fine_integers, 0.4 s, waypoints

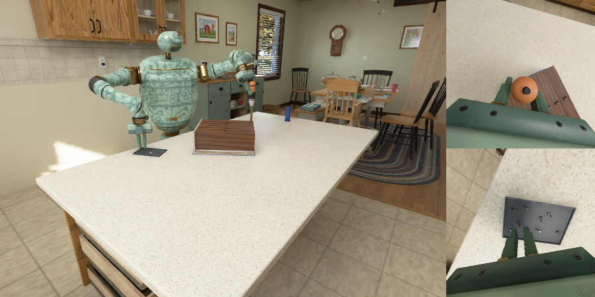R 568 -235 799, 0 0 -100, 21 98 0, 13. L 603 371 1051, 45 26 -86, 49 -87 0, 35. Base. Camera 1854 -268 1240, -88 33 -35, 35 94 0
56776,-23453,79879,3326,31233,6,1290,60313,37098,105102,-28034,-7368,-7810,3499,0,0,0

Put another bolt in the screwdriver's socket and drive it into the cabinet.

56780,-23443,79873,3325,31227,7,1290,60157,36994,105084,-28003,-7364,-7882,0,2,-7,0
